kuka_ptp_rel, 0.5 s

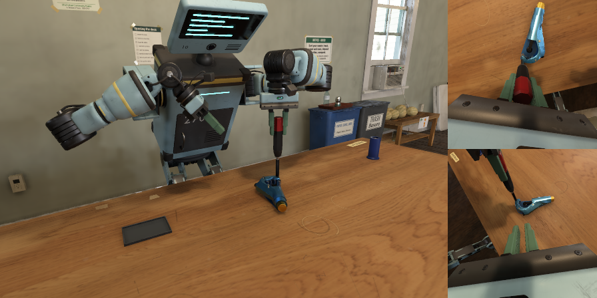R joints 101 50 -53 131 85 -75 13, 443 -102 975, 27 58 -77, 91 -42 0, 12. L joints 125 24 -80 99 -85 101 45, 496 79 952, 0 0 -100, -50 -87 0, 28. Torso joints 340. Base. Camera 1115 -438 1143, -85 44 -29, 47 88 -5

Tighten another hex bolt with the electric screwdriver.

R: PTP_REL {A1 0.22, A2 -0.07, A3 0.12, A4 0.01, A5 0.14, A6 -0.16, A7 0.11}
L: PTP_REL {A1 4.87, A2 -2.41, A3 -1.69, A4 -1.20, A5 4.28, A6 -0.60, A7 1.87}
L: GRIP(1.5)
SET_torso({t1 -1.3})
